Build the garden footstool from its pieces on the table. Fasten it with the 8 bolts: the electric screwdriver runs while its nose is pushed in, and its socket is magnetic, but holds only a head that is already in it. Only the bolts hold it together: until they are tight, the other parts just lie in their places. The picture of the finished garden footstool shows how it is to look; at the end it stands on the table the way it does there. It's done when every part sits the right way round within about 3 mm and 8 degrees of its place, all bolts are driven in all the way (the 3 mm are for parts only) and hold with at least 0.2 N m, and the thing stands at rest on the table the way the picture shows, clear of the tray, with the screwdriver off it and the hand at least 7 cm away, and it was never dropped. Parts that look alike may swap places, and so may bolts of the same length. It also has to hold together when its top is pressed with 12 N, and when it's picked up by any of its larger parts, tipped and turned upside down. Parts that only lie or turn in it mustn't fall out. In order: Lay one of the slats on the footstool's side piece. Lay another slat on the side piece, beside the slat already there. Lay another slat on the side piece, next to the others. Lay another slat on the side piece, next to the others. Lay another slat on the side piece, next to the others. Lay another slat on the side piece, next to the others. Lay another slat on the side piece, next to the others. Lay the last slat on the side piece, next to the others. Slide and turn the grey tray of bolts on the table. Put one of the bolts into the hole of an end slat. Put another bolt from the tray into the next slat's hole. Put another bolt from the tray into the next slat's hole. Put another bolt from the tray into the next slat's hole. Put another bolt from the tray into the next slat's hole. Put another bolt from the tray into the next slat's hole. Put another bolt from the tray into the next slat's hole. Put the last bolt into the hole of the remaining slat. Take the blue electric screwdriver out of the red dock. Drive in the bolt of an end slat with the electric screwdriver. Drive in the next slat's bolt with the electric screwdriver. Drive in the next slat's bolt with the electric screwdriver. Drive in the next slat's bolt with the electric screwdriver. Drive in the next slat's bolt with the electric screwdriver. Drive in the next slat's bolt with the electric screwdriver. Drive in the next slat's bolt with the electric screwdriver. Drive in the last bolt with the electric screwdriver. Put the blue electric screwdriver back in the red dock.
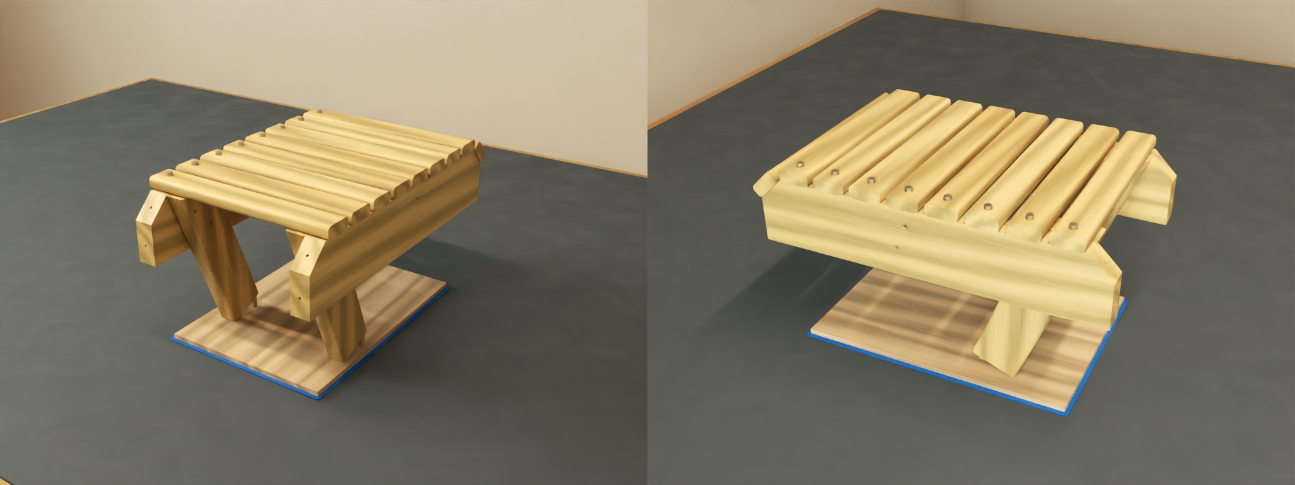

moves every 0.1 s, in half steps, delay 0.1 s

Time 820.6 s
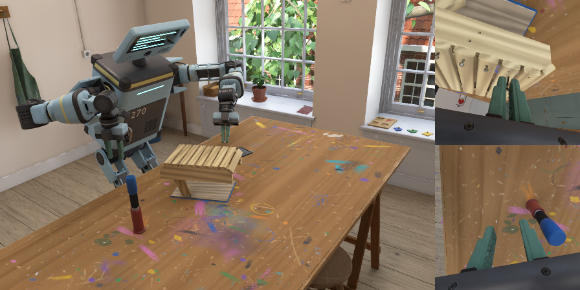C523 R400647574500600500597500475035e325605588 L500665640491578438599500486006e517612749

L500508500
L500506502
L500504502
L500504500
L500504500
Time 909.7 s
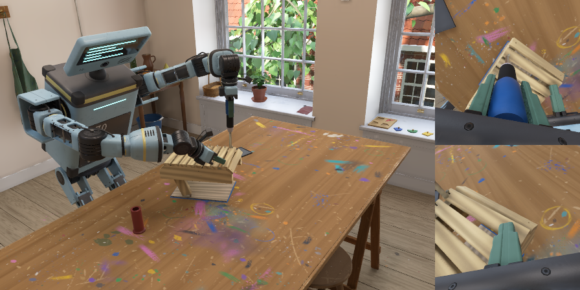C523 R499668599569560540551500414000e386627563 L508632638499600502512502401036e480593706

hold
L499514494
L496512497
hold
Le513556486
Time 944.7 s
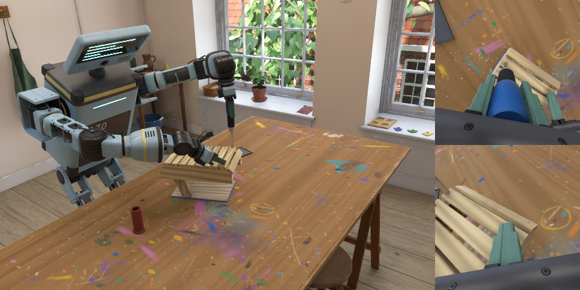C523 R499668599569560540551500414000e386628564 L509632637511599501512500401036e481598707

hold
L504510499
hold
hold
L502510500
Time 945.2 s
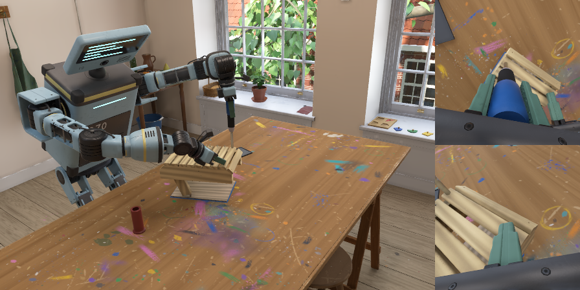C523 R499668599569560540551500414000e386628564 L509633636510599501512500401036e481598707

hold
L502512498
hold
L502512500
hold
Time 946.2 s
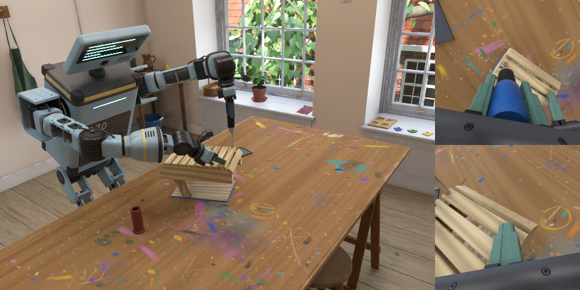C523 R499668599569560540551500414000e386628564 L509633637511599501512500401036e481598707

hold
L504512501
hold
L502514500
L502514498
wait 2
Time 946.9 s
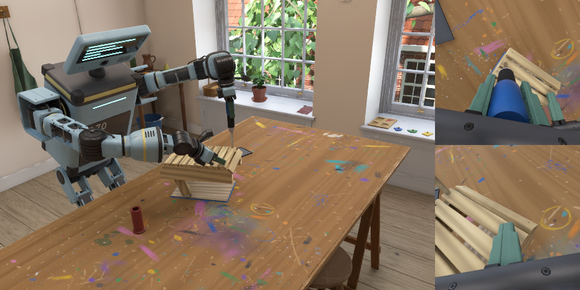C523 R499668599569560540551500414000e386628564 L509633636511599501512500401036e481598707

hold
hold
hold
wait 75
L504512501
L504508501
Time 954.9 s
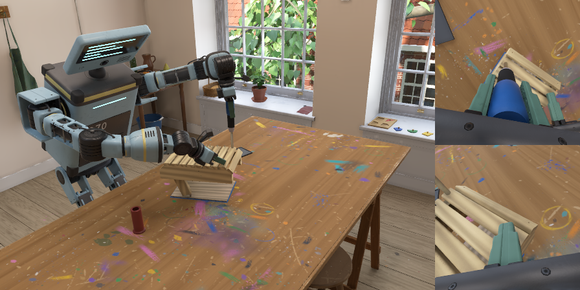C523 R499668599569560540551500414000e386628564 L509633637511599501512500401036e481598707

R502502498 L502500500
R500498500 L502490500
R496492501 L500482500
R489486502 L498472502
R478482506 L487470504e496480501
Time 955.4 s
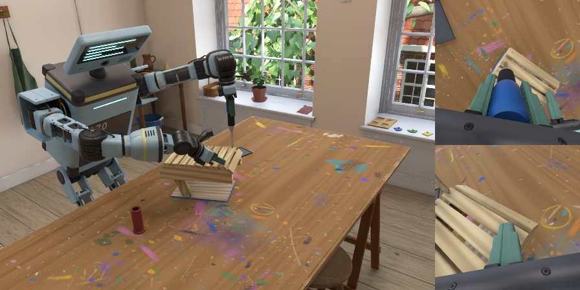C523 R498667599569561540551500414000e385626562 L509628637510599501512500401036e481596707

R465490509e476482469 L474478505
R465500509 L466486505e498490512
R472516507 L464500507
R489500502 L470486506500500500500
R495512503 L476496505e498488510
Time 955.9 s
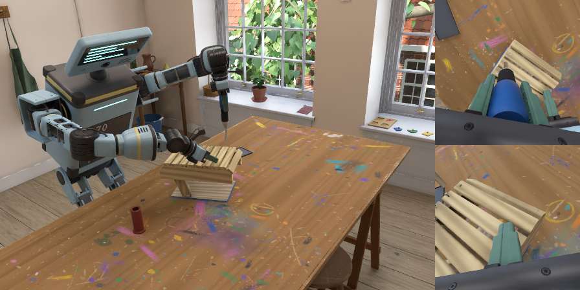C523 R491667600569560540550500414000e380624556 L501626638511599501512500401036e480594710

R500514502 L487500502
hold
R498510500
hold
L500496500
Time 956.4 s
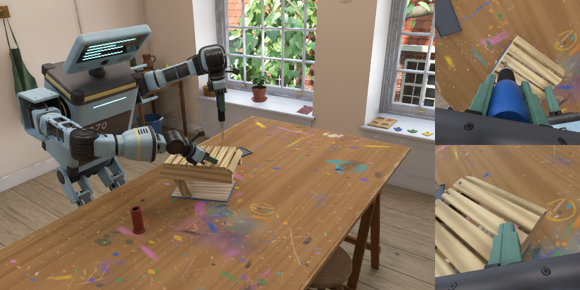C523 R491668601569560540551500414000e380624557 L500626638510599502512500401036e480593710

hold
hold
hold
hold
hold
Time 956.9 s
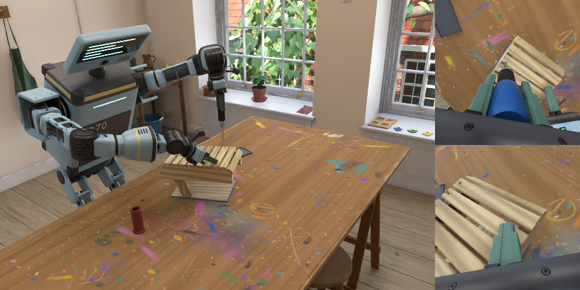C523 R491668601569560540551500414000e380624557 L500626638510599502512500401036e480593710

hold
hold
hold
hold
hold
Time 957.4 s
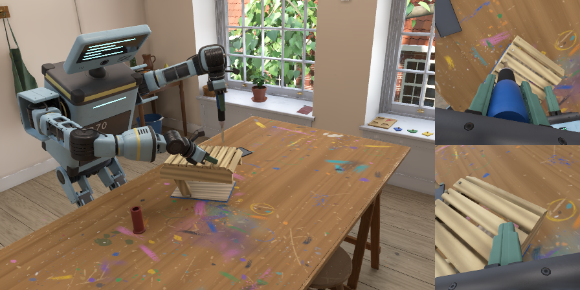C523 R491668601569560540551500414000e380624557 L500626638510599502512500401036e480593710

hold
hold
hold
hold
hold
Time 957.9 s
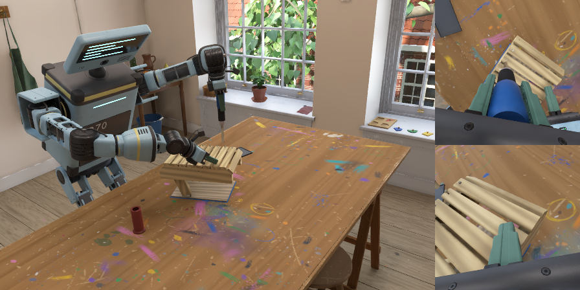C523 R491668601569560540551500414000e380624557 L500626638510599502512500401036e480593710

hold
hold
hold
hold
hold
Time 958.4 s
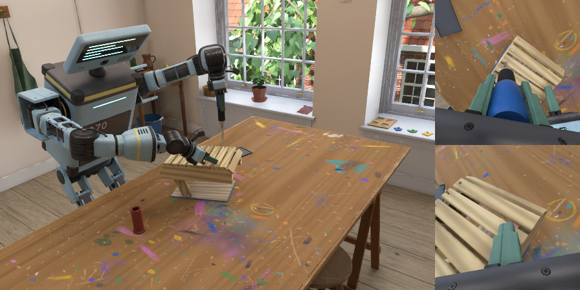C523 R491668601569560540551500414000e380624557 L500626638510599502512500401036e480593710

hold
hold
hold
hold
hold
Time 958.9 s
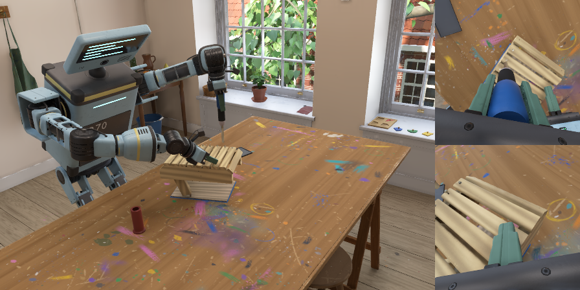C523 R491668601569560540551500414000e380624557 L500626638510599502512500401036e480593710

hold
hold
hold
hold
hold
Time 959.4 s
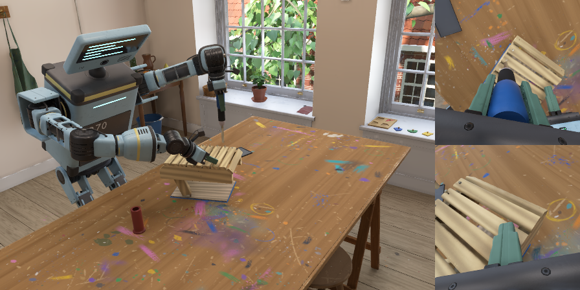C523 R491668601569560540551500414000e380624557 L500626638510599502512500401036e480593710

hold
hold
hold
hold
hold
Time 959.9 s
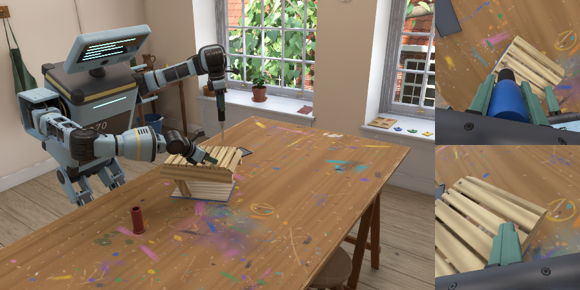C523 R491668601569560540551500414000e380624557 L500626638510599502512500401036e480593710

hold
hold
hold
hold
hold
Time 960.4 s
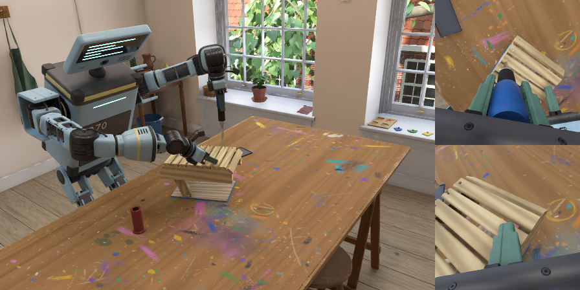C523 R491668601569560540551500414000e380624557 L500626638510599502512500401036e480593710

hold
hold
hold
hold
hold
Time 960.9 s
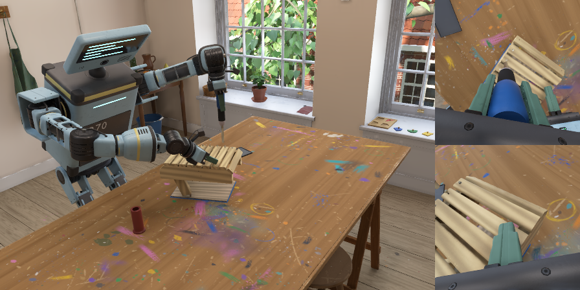C523 R491668601569560540551500414000e380624557 L500626638510599502512500401036e480593710

hold
hold
hold
hold
hold
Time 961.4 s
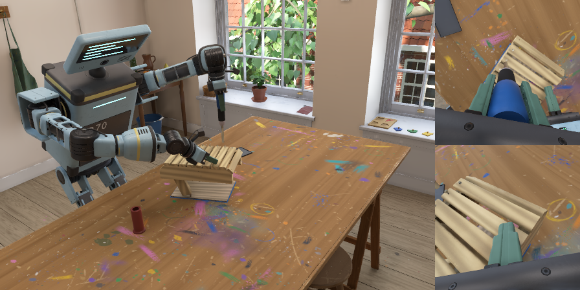C523 R491668601569560540551500414000e380624557 L500626638510599502512500401036e480593710

hold
hold
hold
hold
hold
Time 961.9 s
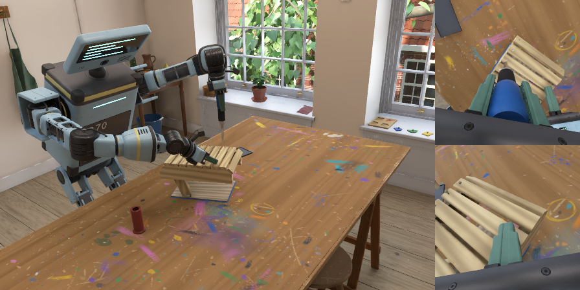C523 R491668601569560540551500414000e380624557 L500626638510599502512500401036e480593710

hold
hold
hold
hold
hold
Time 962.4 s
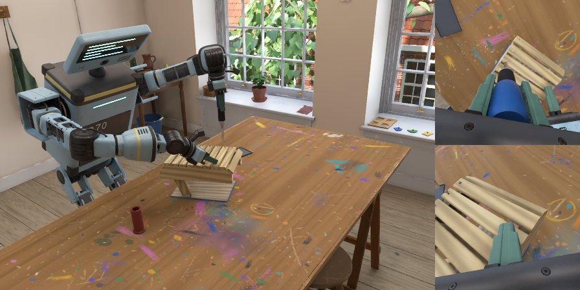C523 R491668601569560540551500414000e380624557 L500626638510599502512500401036e480593710

hold
hold
hold
hold
hold
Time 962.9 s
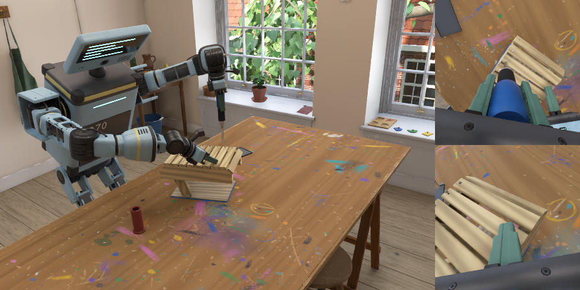C523 R491668601569560540551500414000e380624557 L500626638510599502512500401036e480593710

hold
hold
hold
hold
hold
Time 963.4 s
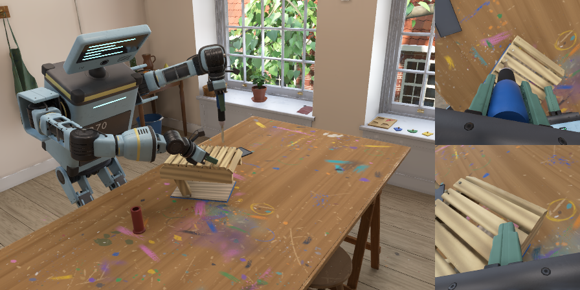C523 R491668601569560540551500414000e380624557 L500626638510599502512500401036e480593710

hold
hold
hold
hold
hold
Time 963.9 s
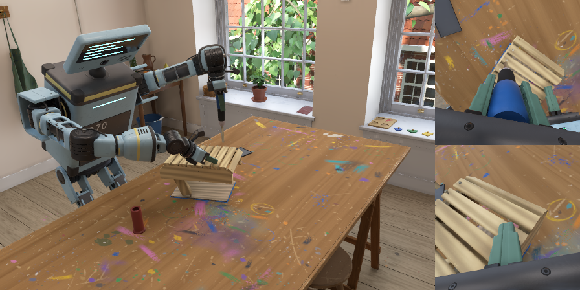C523 R491668601569560540551500414000e380624557 L500626638510599502512500401036e480593710

hold
hold
hold
hold
hold
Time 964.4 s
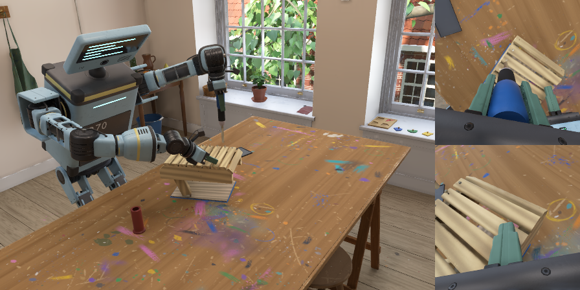C523 R491668601569560540551500414000e380624557 L500626638510599502512500401036e480593710

L500500500
L502502500
L506504499
L508506500
L506508499
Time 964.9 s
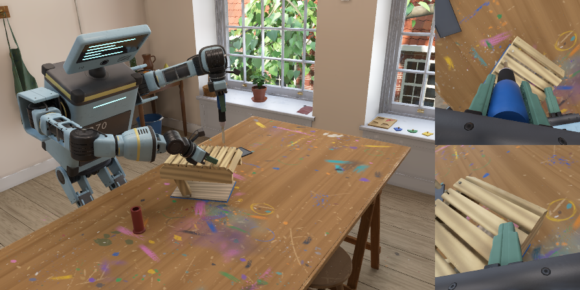C523 R491668601569560540551500414000e380624557 L501627638510599502512501401036e480593710

L506508499
hold
L500502500
L498502500
hold
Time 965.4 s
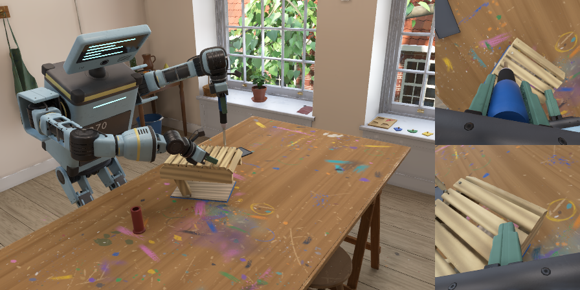C523 R491668601569560540551500414000e380624557 L501629638510599502512500401036e481594711

hold
hold
hold
hold
hold
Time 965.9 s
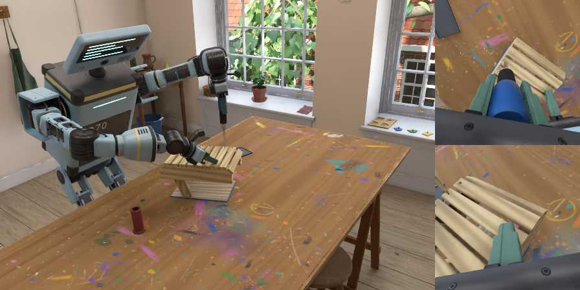C523 R491668601569560540551500414000e380624557 L501629638510599502512500401036e481594710

hold
hold
hold
hold
hold
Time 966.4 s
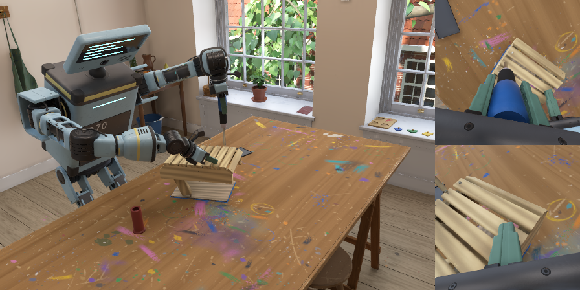C523 R491668601569560540551500414000e380624557 L501629638510599502512500401036e481594710

hold
hold
hold
hold
hold
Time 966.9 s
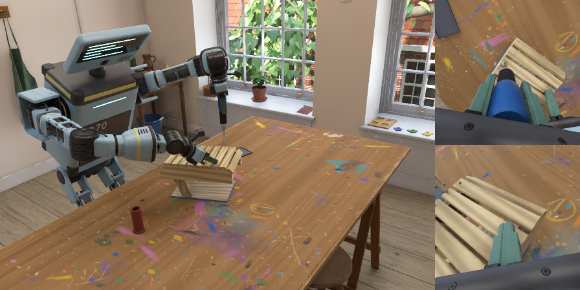C523 R491668601569560540551500414000e380624557 L501629638510599502512500401036e481594710

hold
hold
hold
hold
hold
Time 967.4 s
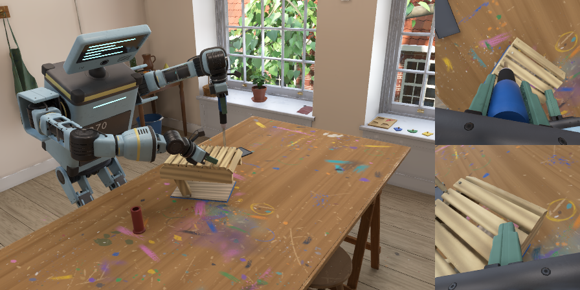C523 R491668601569560540551500414000e380624557 L501629638510599502512500401036e481594710

hold
hold
hold
hold
hold
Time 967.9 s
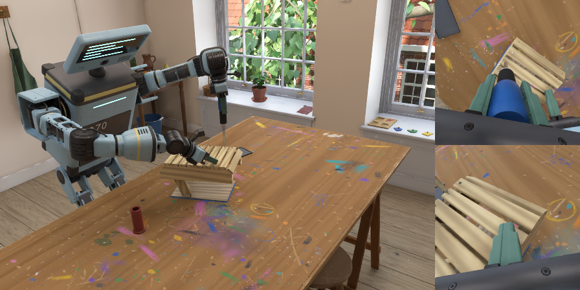C523 R491668601569560540551500414000e380624557 L501629638510599502512500401036e481594710

hold
hold
hold
hold
hold
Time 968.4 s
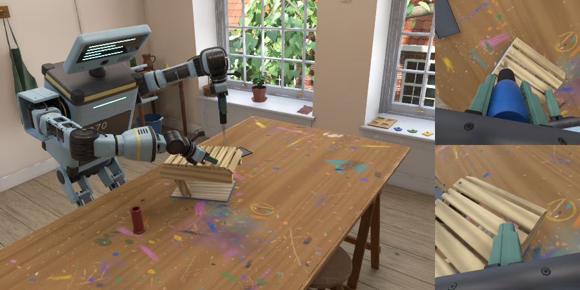C523 R491668601569560540551500414000e380624557 L501629638510599502512500401036e481594710

hold
hold
hold
hold
hold
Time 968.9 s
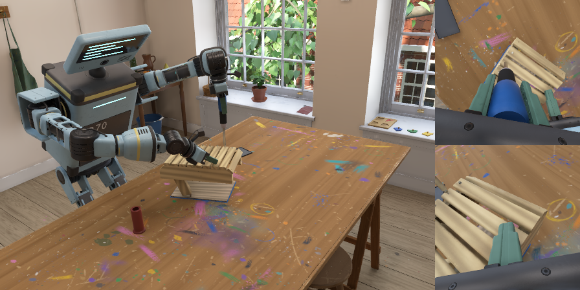C523 R491668601569560540551500414000e380624557 L501629638510599502512500401036e481594710

hold
hold
hold
hold
hold
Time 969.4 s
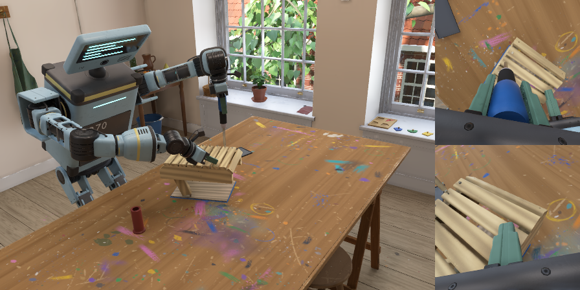C523 R491668601569560540551500414000e380624557 L501629638510599502512500401036e481594710

hold
hold
hold
hold
hold
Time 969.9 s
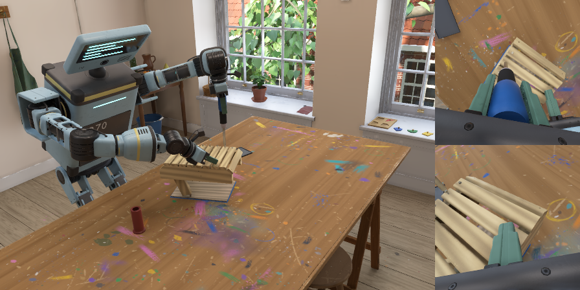C523 R491668601569560540551500414000e380624557 L501629638510599502512500401036e481594710

hold
hold
hold
hold
hold
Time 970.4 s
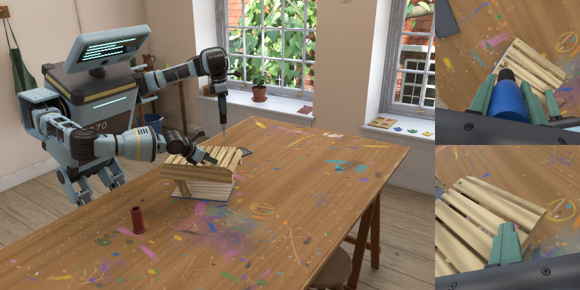C523 R491668601569560540551500414000e380624557 L501629638510599502512500401036e481594710

hold
L500500500
L500502500
L500506500
L500506500
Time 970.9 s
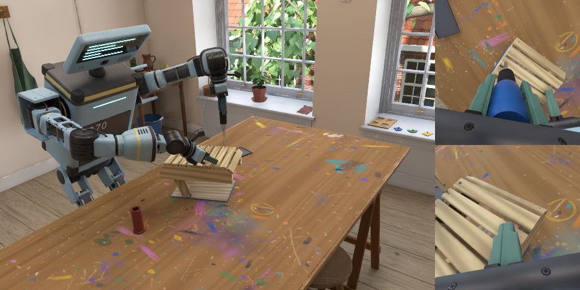C523 R491668601569560540551500414000e380624557 L501630638510599502512500401036e481595711

L500506500
L500506500
L500506500
hold
L500506500
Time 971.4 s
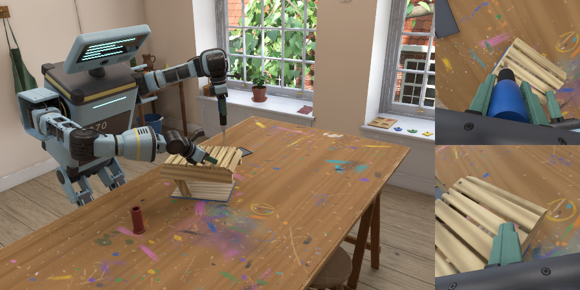C523 R491668601569560540551500414000e380624557 L501630638510599502512500401036e481595711

L502508500
hold
hold
hold
L500508500
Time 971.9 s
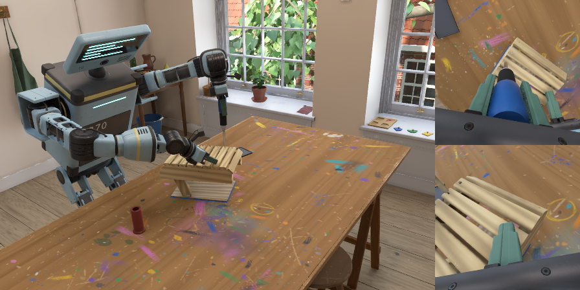C523 R491668601569560540551500414000e380624557 L501631638510599502512500401036e481595711

hold
L502508498
hold
L500508500
L500508500
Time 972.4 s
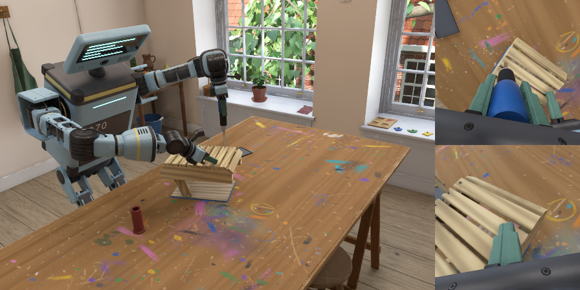C523 R491668601569560540551500414000e380624557 L501631638510599502512500401036e481596711

hold
L502508500
hold
L500510500
hold
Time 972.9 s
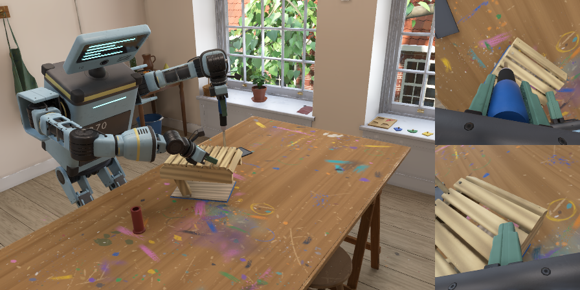C523 R491668601569560540551500414000e380624557 L501631638511599501512500401036e481596711

hold
hold
L502508500
hold
L500510500
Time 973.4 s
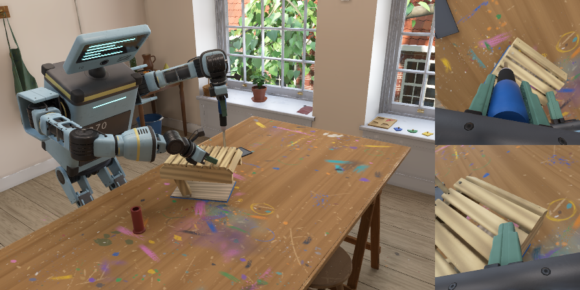C523 R491668601569560540551500414000e380624557 L501632639511599501512500401036e481596711

hold
hold
L502508500
hold
hold
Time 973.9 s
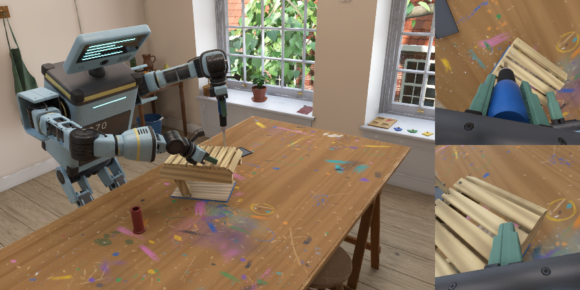C523 R491668601569560540551500414000e380624557 L501632639511599501512500401036e481596711

L502510500
hold
hold
hold
hold
